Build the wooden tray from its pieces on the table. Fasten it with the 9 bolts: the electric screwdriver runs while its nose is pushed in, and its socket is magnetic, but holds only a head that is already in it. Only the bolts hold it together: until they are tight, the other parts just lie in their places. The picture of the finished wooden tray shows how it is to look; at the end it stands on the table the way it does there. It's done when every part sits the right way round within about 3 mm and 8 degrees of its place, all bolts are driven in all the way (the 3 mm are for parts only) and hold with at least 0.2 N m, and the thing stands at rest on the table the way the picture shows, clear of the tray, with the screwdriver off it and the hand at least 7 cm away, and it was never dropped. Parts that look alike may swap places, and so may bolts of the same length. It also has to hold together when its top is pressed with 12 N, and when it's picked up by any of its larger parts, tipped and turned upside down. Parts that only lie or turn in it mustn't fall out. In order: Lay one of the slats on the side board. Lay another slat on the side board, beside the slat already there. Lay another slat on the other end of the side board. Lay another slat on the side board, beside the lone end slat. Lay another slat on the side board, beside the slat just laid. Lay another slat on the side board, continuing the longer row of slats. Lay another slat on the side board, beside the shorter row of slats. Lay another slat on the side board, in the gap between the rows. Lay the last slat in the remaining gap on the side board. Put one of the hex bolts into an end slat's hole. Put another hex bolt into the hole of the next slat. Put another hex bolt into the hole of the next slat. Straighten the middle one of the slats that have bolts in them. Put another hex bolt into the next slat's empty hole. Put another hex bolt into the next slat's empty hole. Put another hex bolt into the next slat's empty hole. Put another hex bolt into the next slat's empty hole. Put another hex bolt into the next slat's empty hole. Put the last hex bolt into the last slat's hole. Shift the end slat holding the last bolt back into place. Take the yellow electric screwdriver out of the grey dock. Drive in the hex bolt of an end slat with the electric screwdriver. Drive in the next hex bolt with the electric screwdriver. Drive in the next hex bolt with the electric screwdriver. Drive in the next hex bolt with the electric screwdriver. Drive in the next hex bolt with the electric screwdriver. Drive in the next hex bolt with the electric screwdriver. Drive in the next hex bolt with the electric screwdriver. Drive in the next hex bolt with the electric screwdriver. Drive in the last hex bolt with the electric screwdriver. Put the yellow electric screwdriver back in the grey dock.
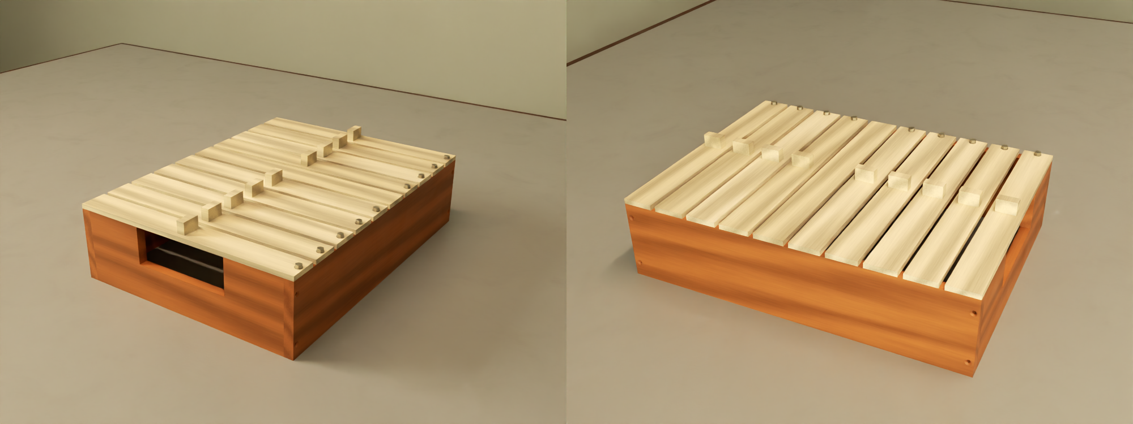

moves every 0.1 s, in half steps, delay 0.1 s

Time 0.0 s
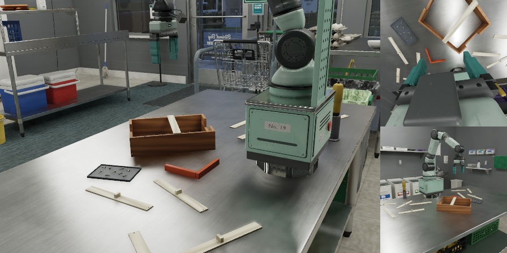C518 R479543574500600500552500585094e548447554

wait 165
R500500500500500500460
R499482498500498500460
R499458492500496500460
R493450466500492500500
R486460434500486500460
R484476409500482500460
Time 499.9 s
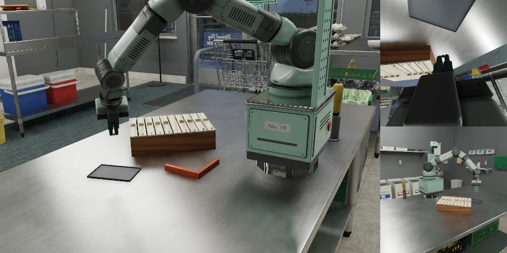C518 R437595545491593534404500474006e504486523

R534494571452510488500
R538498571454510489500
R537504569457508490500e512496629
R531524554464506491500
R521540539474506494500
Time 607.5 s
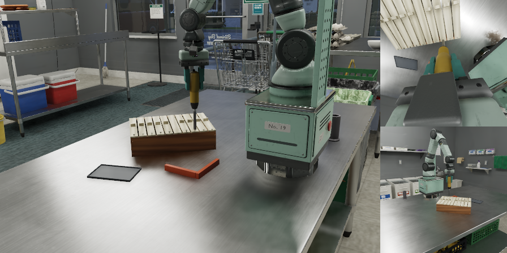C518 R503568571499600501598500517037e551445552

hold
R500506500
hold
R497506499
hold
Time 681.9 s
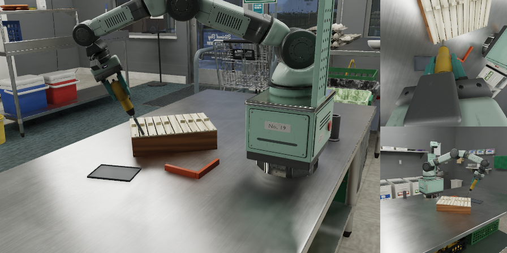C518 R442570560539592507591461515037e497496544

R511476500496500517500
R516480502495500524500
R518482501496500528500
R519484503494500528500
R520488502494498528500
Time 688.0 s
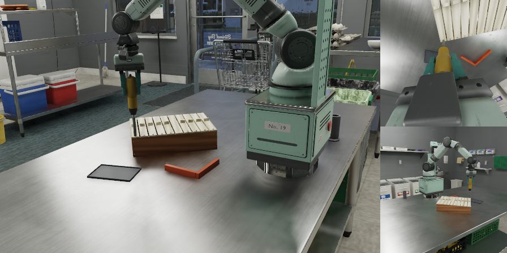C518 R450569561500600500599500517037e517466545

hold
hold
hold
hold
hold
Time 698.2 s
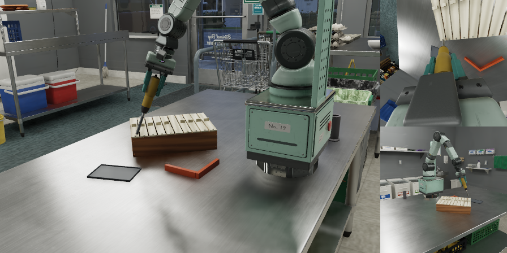C518 R464567563468595494593532516037e537452553

R508468529
R522476547501500497500
R528478562
R538480575499502498500
R546484585
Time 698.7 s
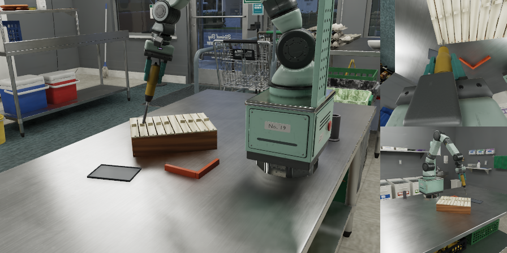C518 R467560573474597496595526517037e541450554

R553486591501502497500
R557488591
R560490592501502497500
R559492584500504496500
R565492583
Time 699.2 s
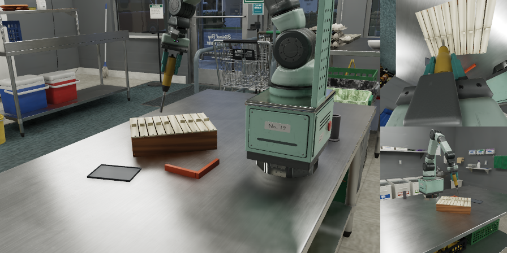C518 R481557595476597496596524515037e548448562

R571490581501502497500
R576492579500504496500
R576494573502504495500
R580496567502502495500
R586496562500502496500
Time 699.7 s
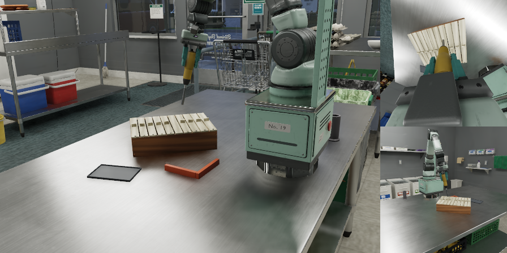C518 R500555616480598497597520512037e554448568

R591496558500504496500
R592496555500504496500
R592496549500504496500
R595498545500504496500
R598498537500504496500
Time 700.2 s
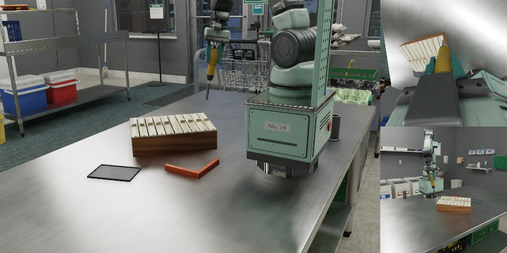C518 R527554632484599498598516509037e562448574

R600496532500502496500
R600496526500502496500
R604496522500504494500
R603498514500504494500
R603496507502504495500
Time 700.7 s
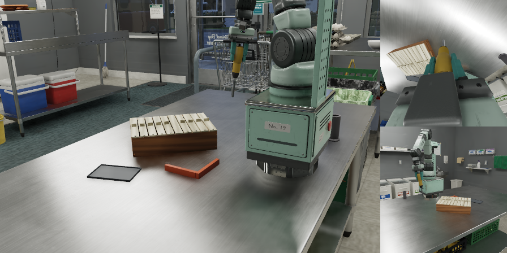C518 R551554639488599498599513506037e568447576

R604498500502504495500
R604498494500502496500
R602498484498502496500
R601496478500504496500
R598496470500504496500
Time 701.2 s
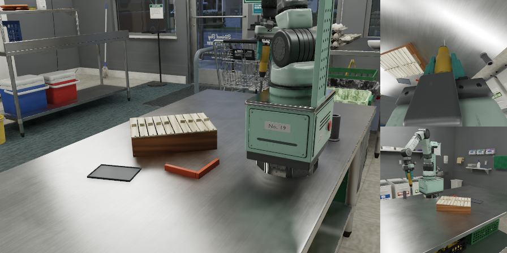C518 R579554638491600499600509504037e575446575

R597496466500502494500
R593494459500502494500
R593492453500502496500
R591492443498504496500
R586492436498504496500
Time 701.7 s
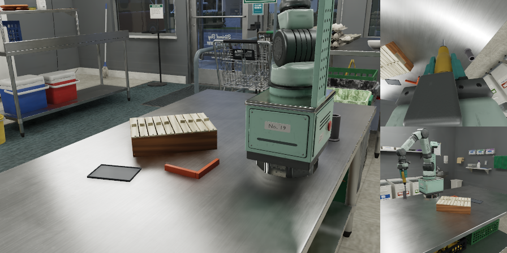C518 R604553628496600499600504501037e582444569

R583492429498502496500
R581492425500502496500
R576492423
R568494420499502498500
R559506419499502498500
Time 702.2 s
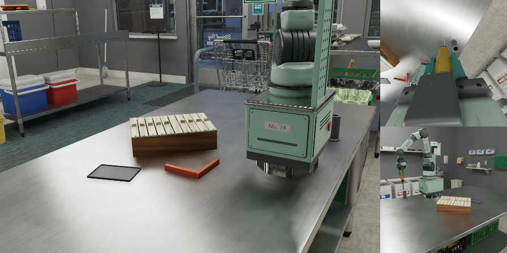C518 R625552609498600499600502499037e587441560

R552524422498502496500
R537550443
R518572475
R504580494500500500500
R498576501
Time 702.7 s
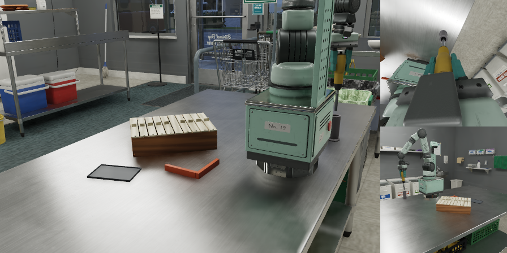C518 R637564593500600498600500498037e593444567

R498564501
R498554501
R500542500
R499534498
R499520498
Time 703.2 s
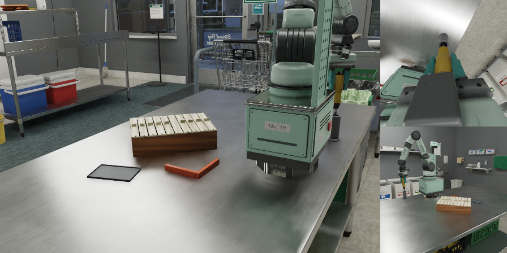C518 R637579593500600499600500498037e601449579

hold
hold
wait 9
R500500500
R500504500
R503508501
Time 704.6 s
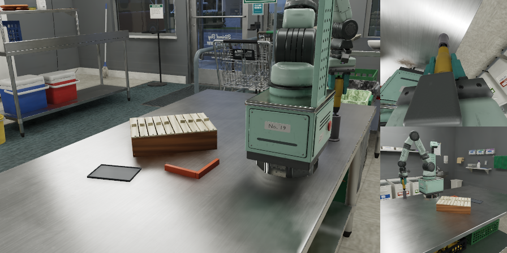C518 R636581593500600499600500498037e602450579

R503510501
R503510501
R502510499
R500510500
R500510500
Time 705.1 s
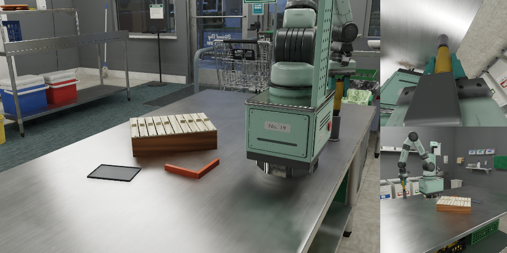C518 R637584593500600499600500498037e605452581

R500510500
R500506500
hold
R501500502
R501500502
hold
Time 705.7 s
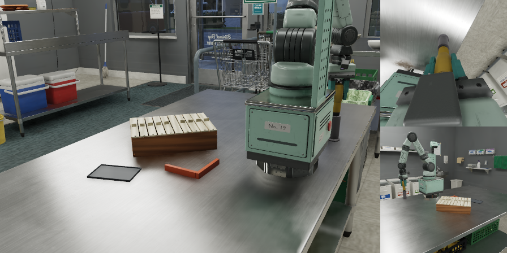C518 R637586593499600498600501498037e606453583

R501500502
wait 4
Re512498488
R501502502502500499519
hold
hold
hold
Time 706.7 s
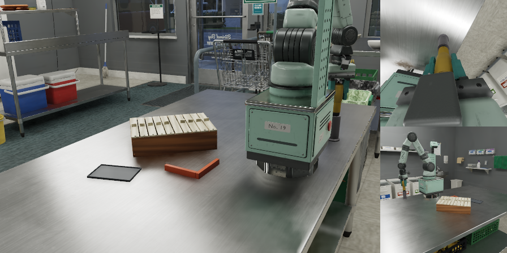C518 R637586593500600499600500498053e608453581

R500496500
R499476498
R497452499
R499432498
R501424497500500500505
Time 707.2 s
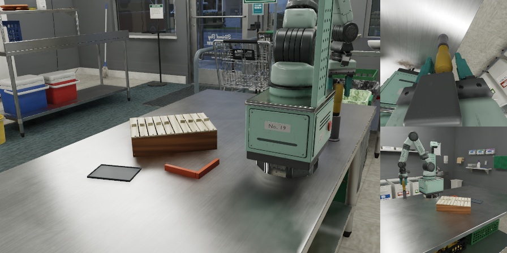C518 R637580593500600499600500498056e601448575

R500424500
R499430503
R499444503498500501497
R501458502
R503478501
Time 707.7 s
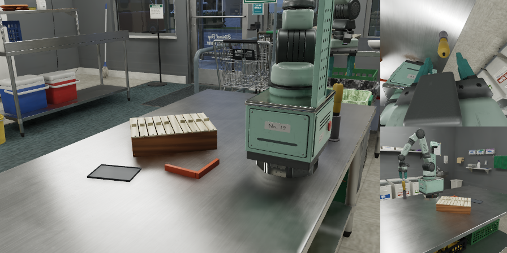C518 R637563593500600499600500498061e593443563

R502494499
hold
hold
hold
hold
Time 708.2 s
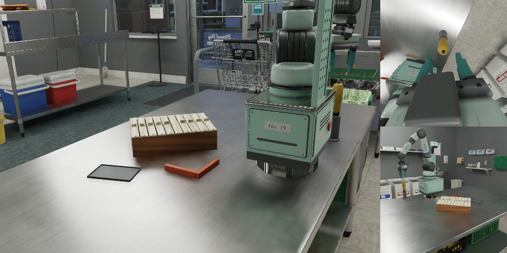C518 R637560593500600498600500498058e592442561

hold
hold
hold
hold
hold
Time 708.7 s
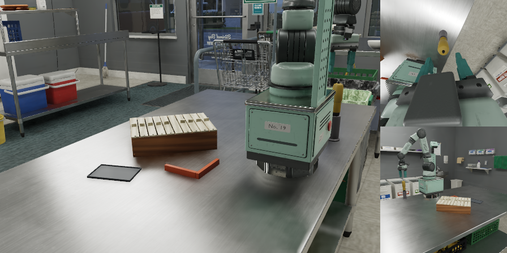C518 R637560593500600498600500498058e592442561

done
